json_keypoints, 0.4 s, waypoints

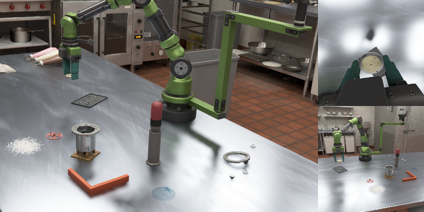R 339 -294 140, 0 0 -100, 7 -100 0, 55. Camera 1037 1230 657, -57 -74 -36, -81 59 6
{"arm": {"points": [339.5, -293.4, 259.9, 336.4, -256.1, 139.9, 341.5, -331.2, 140.0]}}

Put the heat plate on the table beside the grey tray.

{"arm": {"points": [309.0, -369.7, 178.8, 314.0, -335.8, 58.5, 303.1, -405.3, 59.1]}}
